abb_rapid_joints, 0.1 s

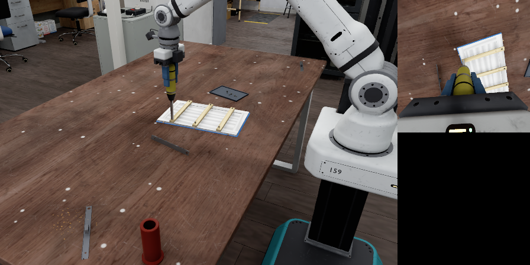R joints 92 41 80 0 59 5, 36 -627 168, 0 -1 -100, -99 12 0, 34. Torso joints 463. Base. Camera 968 -45 603, -77 -39 -51, -45 89 0
MoveAbsJ [92.1,40.9,80.2,-0.5,59.0,5.0], vmax, fine, tool0;
g_MoveTo 34.4;
Set_torso [462.6];
Set_base [0.0,0.0,0.0];

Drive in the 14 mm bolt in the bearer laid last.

MoveAbsJ [92.1,41.1,80.5,-0.6,58.4,5.1], vmax, fine, tool0;
g_MoveTo 1.4;
